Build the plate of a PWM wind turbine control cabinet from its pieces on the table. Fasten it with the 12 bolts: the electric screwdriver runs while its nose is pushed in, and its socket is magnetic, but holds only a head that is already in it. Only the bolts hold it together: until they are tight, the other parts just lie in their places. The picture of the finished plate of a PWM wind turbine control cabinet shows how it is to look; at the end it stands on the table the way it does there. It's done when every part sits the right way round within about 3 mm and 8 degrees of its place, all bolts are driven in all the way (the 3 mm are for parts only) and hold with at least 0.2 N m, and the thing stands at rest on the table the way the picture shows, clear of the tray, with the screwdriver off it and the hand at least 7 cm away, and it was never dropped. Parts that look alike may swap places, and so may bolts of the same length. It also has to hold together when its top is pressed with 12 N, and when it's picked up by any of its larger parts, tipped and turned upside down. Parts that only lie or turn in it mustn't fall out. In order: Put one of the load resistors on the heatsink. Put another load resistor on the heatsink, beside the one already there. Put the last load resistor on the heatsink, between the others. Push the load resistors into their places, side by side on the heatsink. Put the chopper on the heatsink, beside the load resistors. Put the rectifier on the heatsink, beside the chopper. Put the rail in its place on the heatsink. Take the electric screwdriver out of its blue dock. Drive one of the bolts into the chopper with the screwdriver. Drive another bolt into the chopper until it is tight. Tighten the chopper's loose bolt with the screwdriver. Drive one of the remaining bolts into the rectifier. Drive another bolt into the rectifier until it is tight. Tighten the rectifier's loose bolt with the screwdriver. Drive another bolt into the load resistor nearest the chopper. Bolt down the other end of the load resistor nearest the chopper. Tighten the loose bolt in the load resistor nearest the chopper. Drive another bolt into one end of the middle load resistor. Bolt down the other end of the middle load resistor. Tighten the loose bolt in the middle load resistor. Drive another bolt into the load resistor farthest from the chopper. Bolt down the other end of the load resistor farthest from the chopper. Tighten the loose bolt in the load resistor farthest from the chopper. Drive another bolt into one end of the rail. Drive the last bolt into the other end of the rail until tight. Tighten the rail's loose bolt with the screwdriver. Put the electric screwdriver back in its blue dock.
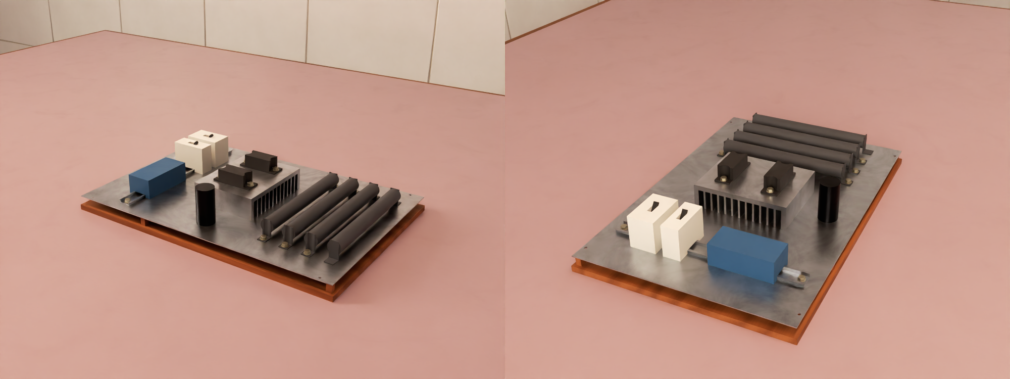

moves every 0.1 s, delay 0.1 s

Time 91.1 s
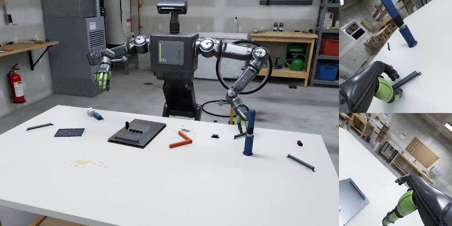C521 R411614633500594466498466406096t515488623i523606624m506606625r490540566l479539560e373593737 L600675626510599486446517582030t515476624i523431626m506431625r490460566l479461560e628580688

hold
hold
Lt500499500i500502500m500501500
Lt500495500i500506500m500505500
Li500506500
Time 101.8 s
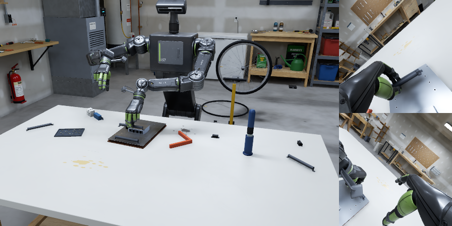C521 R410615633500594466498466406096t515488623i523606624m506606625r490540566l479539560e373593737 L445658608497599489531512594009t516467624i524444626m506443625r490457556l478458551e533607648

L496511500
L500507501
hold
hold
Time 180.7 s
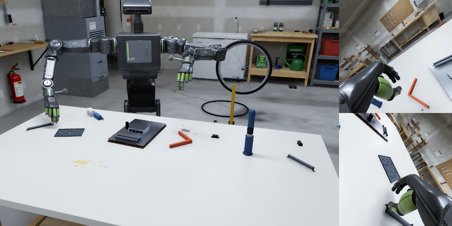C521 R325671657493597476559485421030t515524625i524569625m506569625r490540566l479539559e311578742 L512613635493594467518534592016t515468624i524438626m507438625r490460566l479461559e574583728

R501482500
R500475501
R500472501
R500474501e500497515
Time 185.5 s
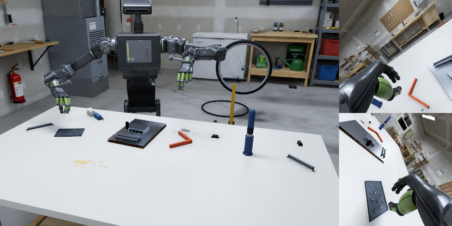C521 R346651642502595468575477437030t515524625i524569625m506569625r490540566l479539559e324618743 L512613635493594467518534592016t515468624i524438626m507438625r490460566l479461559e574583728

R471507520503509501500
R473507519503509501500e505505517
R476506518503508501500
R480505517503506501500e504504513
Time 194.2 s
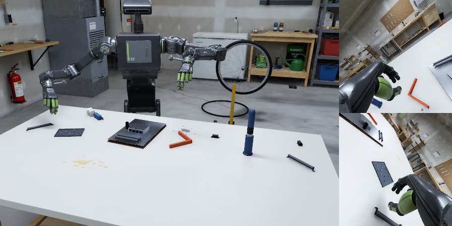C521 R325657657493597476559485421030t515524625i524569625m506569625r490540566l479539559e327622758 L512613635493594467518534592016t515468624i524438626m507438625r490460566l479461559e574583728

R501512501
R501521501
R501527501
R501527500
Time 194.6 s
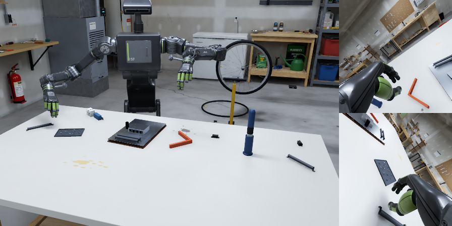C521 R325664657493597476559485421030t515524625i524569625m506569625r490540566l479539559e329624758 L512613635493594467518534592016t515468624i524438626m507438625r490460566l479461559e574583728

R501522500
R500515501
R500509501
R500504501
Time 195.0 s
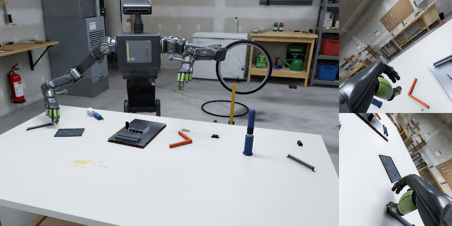C521 R325673657493597476559485421030t515524625i524569625m506569625r490540566l479539559e332627757 L512613635493594467518534592016t515468624i524438626m507438625r490460566l479461559e574583728

R500502501
R500502501
R500502501
R501501500
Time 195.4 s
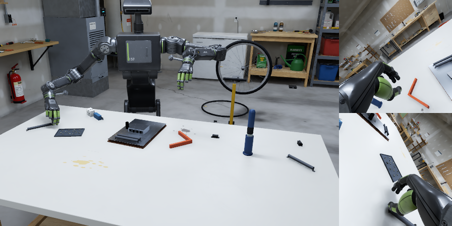C521 R325674657493597476559485421030t515524625i524569625m506569625r490540566l479539559e332628757 L512613635493594467518534592016t515468624i524438626m507438625r490460566l479461559e574583728

R502500499
R502500499
R502500499
R502501499
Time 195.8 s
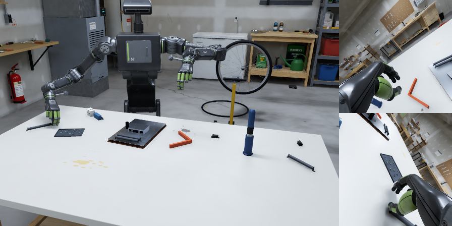C521 R325675657493597476559485421031t515523625i524569625m506569625r490540566l479539559e332628757 L512613635493594467518534592016t515468624i524438626m507438625r490460566l479461559e574583728

R502501498
R501502499t501502499
R501502499
Rt501502499
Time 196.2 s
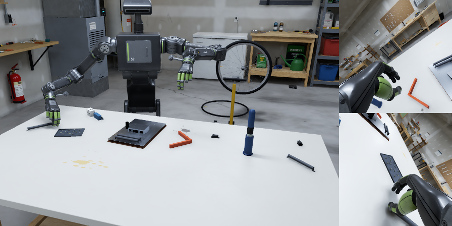C521 R326676656493597476559485421030t515524624i524569625m506569625r490540566l479539559e333629756 L512613635493594467518534592016t515468624i524438626m507438625r490460566l479461559e574583728

R501501500
Rt500501500
R501500500t500500501
hold
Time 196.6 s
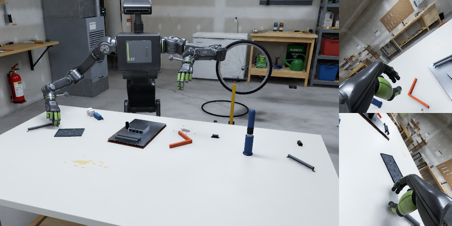C521 R326676656493597476559485421029t515525624i524569625m506569625r490540566l479539559e333629756 L512613635493594467518534592016t515468624i524438626m507438625r490460566l479461559e574583728

R500499500t500499501
R500498500
R500497500
R500494501
R500491501
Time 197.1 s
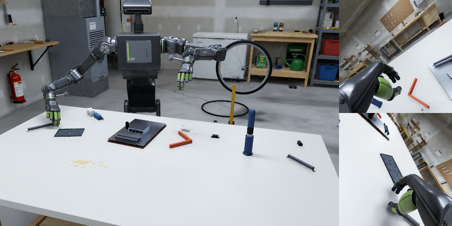C521 R326675655493597476559485421030t515524625i524569625m506569625r490540566l479539559e333629756 L512613635493594467518534592016t515468624i524438626m507438625r490460566l479461559e574583728

R500488501
R499483501500499499500
R492481498501499497500
R478484493504500495500
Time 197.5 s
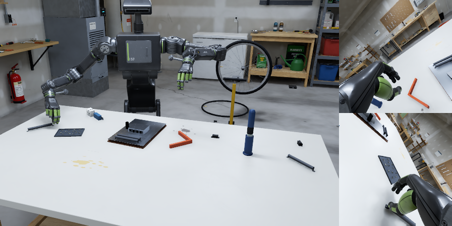C521 R326670656493597476560484421030t515524625i524569625m506569625r490540566l479539559e331627756 L512613635493594467518534592016t515468624i524438626m507438625r490460566l479461559e574583728

R468488489505500492500
R466491488505500491500
R469493489504500492500
R474494492503500494500
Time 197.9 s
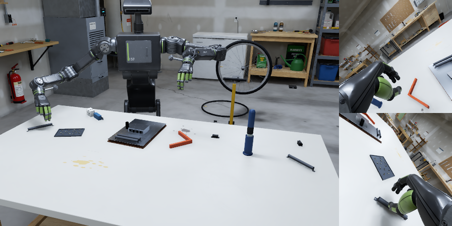C521 R315665652504598482558483420030t515524625i524569625m506569625r490540566l479539559e326621745 L512613635493594467518534592016t515468624i524438626m507438625r490460566l479461559e574583728

R482495496503500496500
R492497499
hold
hold
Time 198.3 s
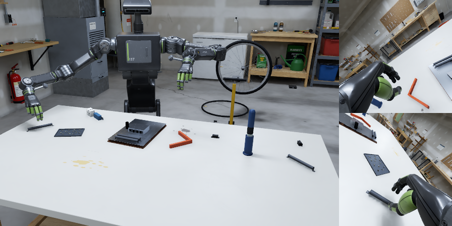C521 R307664649511598487557483420030t515524625i524569625m506569625r490540566l479539559e324617736 L512613635493594467518534592016t515468624i524438626m507438625r490460566l479461559e574583728

hold
hold
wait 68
R501502501
R501511501
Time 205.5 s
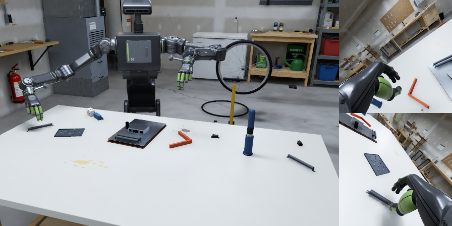C521 R307664649510599487557483420030t515524625i524569625m506569625r490540566l479539559e324617736 L512613635493594467518534592016t515468624i524438626m507438625r490460566l479461559e574583728

R501518501
R500519500
R500516500
R501512500
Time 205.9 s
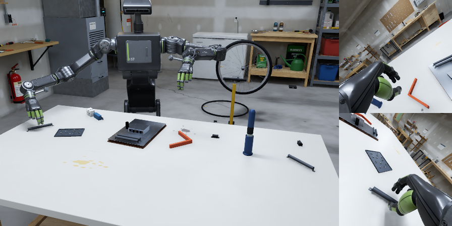C521 R307671649511599487557483420030t515524625i524569625m506569625r490540566l479539559e326620734 L512613635493594467518534592016t515468624i524438626m507438625r490460566l479461559e574583728

R501508501
R501506501
R501504501
R501502501500499500500
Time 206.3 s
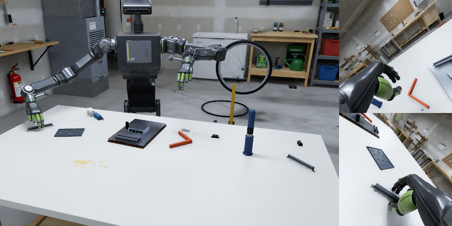C521 R307676649511599486557483420030t515524625i524569625m506569625r490540566l479539559e328621733 L512613635493594467518534592016t515468624i524438626m507438625r490460566l479461559e574583728

hold
Rt500500499
Rt500507499i500495500m500496500
R501502501t500506500
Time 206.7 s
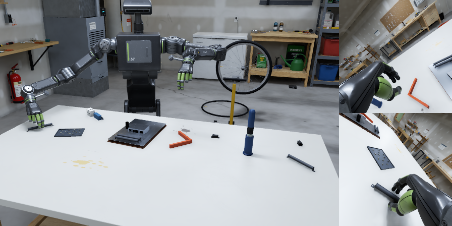C521 R307676649510599487558483420030t515524625i524569625m506569625r490540566l479539559e328621732 L512613635493594467518534592016t515468624i524438626m507438625r490460566l479461559e574583728

Rt500504500i500495500m500495500
Rt500503500i500495500m500495500
Rt500504500i500495500m500495500
Ri500495500m500495500
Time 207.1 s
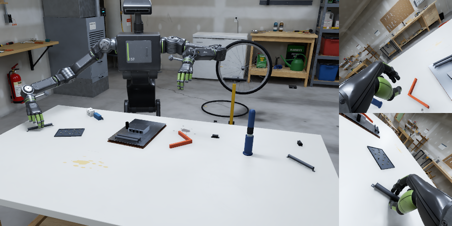C521 R307676649510599487558483420020t515528624i524563625m506563625r490540566l479539559e328621732 L512613635493594467518534592016t515468624i524438626m507438625r490460566l479461559e574583728

Rt500504500i500499500m500501500
Rt500504500m500501500
Rt500505500
Rt500505500
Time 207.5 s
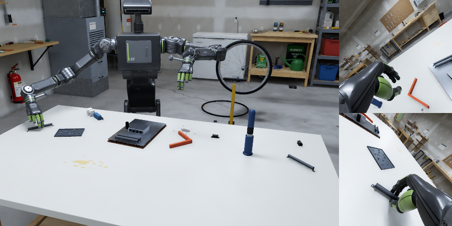C521 R307676649510599487558483420014t515533624i524561626m506562625r490540566l479539559e328621732 L512613635493594467518534592016t515468624i524438626m507438625r490460566l479461559e574583728

Rt500501500i499497500m500499500
Rt500507497i499494498m500496498r500500499l500500499
Rt501513495i498491497m499493497r500500497l500500497
Rt502517494i498490497m499492497
Rr500500497l501500497
Ri499491497r500500497
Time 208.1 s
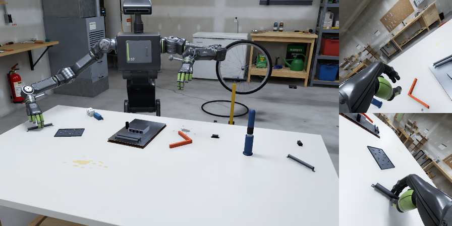C521 R307676649511599487558483420009t515536624i523560626m506560625r490540563l479539557e328621732 L512613635493594467518534592016t515468624i524438626m507438625r490460566l479461559e574583728

Rl500501498
Rr500500497l500500498
Rl500500498
Rr500501497l500501498
Rl500501498
hold
Rt501516494r499501499l500501499
hold
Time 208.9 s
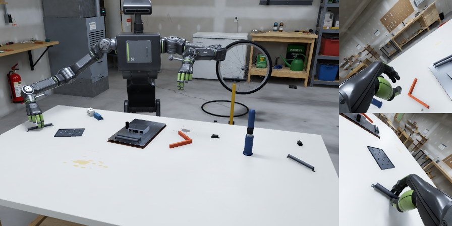C521 R307676649511599487558483420009t515536624i524560626m506560625r490542557l478542551e328621732 L512613635493594467518534592016t515468624i524438626m507438625r490460566l479461559e574583728

Rr500501499
Rr500501499
hold
Rr500501499
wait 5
Ri498490496
hold
Rt501515495
hold
hold
R500498501
R500494500
R500488500
R501482500i499491497
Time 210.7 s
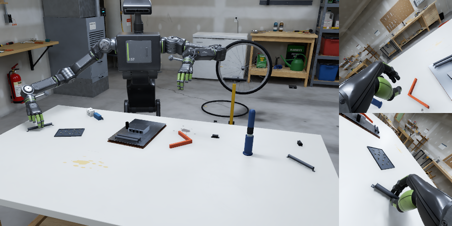C521 R307675649511599487558483420009t514535624i524559625m506560625r490543556l478542551e328621732 L512613635493594467518534592016t515468624i524438626m507438625r490460566l479461559e574583728

R501478500
R500474500t502516494
R500472500
R501475501
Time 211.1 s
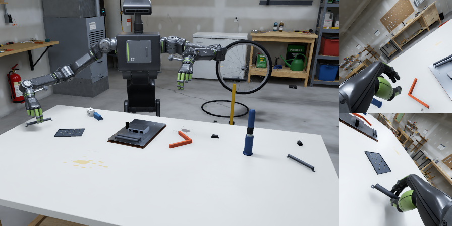C521 R307666648511599487558483420009t514535624i524559625m506560625r490543556l478542551e326619734 L512613635493594467518534592016t515468624i524438626m507438625r490460566l479461559e574583728

R502480502
hold
R501496501
hold
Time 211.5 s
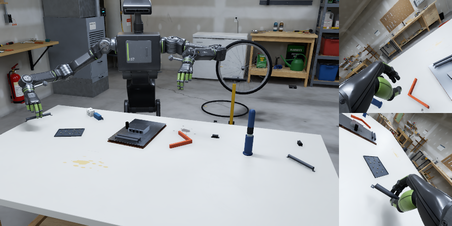C521 R307660649511599487558483420009t514535624i524559625m506560625r490543556l478542551e324616736 L512613635493594467518534592016t515468624i524438626m507438625r490460566l479461559e574583728

hold
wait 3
Rt503516494
hold
Ri498491497
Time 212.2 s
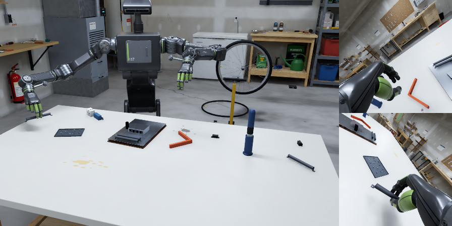C521 R307660649511599487558483420009t515535624i524559625m506560625r490543556l478542551e324616736 L512613635493594467518534592016t515468624i524438626m507438625r490460566l479461559e574583728

hold
Rt502516495
hold
hold
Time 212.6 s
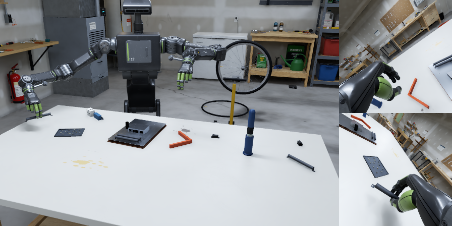C521 R307660649511599487558483420009t515535624i524559625m506560625r490543556l478542551e324616736 L512613635493594467518534592016t515468624i524438626m507438625r490460566l479461559e574583728

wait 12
Rt502516494
hold
hold
hold
hold
hold
hold
hold
hold
hold
hold
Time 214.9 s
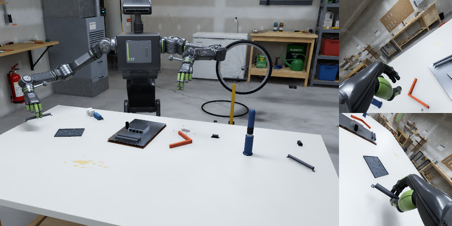C521 R307660649511599487558483420009t515535624i524560625m506560625r490543556l478542551e324616736 L512613635493594467518534592016t515468624i524438626m507438625r490460566l479461559e574583728

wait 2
R502498500
R510498498503502500500
R519497496507503499500
R528496493511504499500
R535495490514505499500
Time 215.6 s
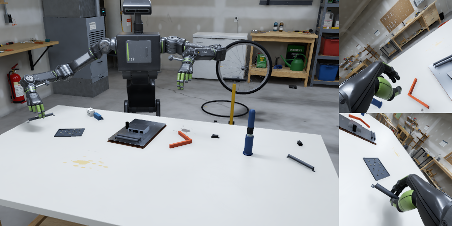C521 R313660647511599494555488417009t515535624i524559625m506560625r490543556l478542551e324616736 L512613635493594467518534592016t515468624i524438626m507438625r490460566l479461559e574583728

R539496489516505498500
R540496488516506498500
R540496488516506498500
R541496489516506498500
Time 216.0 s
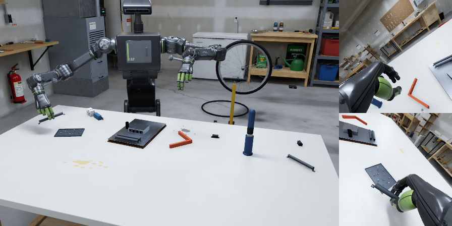C521 R330659643514598516548508413009t515536624i524560625m506560625r490543556l478542551e325615728 L512613635493594467518534592016t515468624i524438626m507438625r490460566l479461559e574583728

R542497489516506498500
R545497489515507499500m500493497
R546497489513508501500
R548498489511508503500
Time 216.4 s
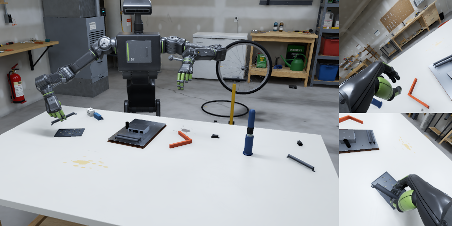C521 R348658639518591537540528413009t515536624i524560625m506560625r490543556l478542551e330616716 L512613635493594467518534592016t515468624i524438626m507438625r490460566l479461559e574583728

R548497490509509506500
R549496490507509507500
R550497490504509509500
R550498489503509510500
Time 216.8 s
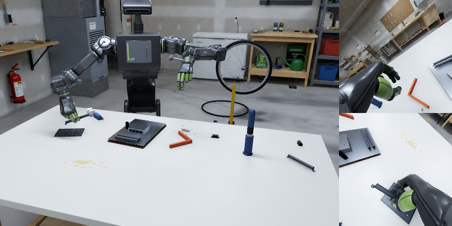C521 R370657635515587547525542413009t515536624i524560625m506560625r490543556l478542551e339619706 L512613635493594467518534592016t515468624i524438626m507438625r490460566l479461559e574583729

R549497488502509511500
R548496488501509511500
R549496489498509509500
R549495490495509508500
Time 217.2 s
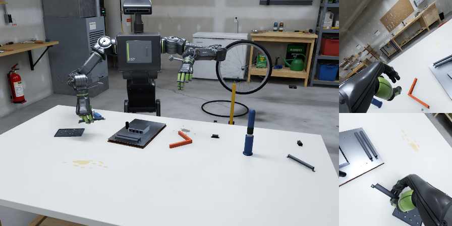C521 R391657629507588547506547412009t515536624i524560625m506560625r490543556l478542551e352620695 L512613635493594467518534592016t515468624i524438626m507438625r490460566l479461559e574583729

R548495491492510508500
R547495491489510507500
R544496492486509505500
R539498493485508504500
